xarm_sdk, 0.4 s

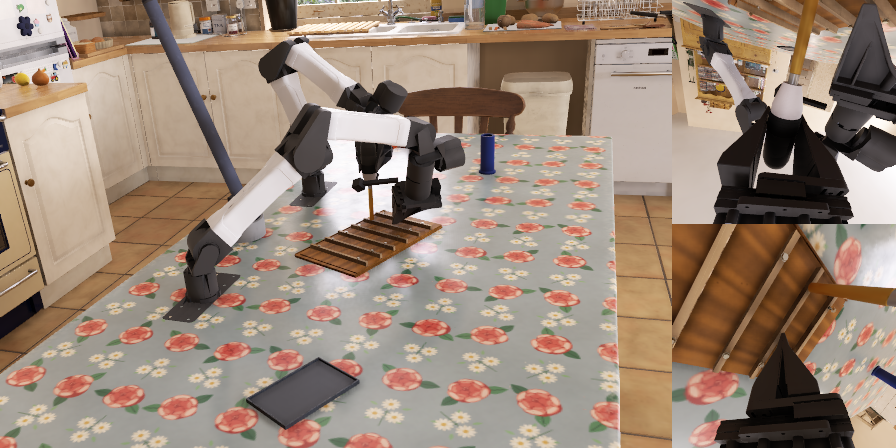R 355 75 792, -22 40 -89, -42 79 46, 0. L 291 96 908, 9 -98 -18, 100 9 -1, 36. Camera 767 -1321 1389, -34 86 -38, 94 34 -7
right.set_servo_cartesian([355.1, 74.9, 791.6, 152.9, -0.2, -151.8])
right.set_gripper_position(0)
left.set_servo_cartesian([290.7, 96.0, 908.4, -178.3, 79.6, 97.0])
left.set_gripper_position(410)

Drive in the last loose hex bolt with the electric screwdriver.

left.set_servo_cartesian([291.5, 96.4, 911.2, -176.3, 79.7, 98.9])
left.set_gripper_position(297)
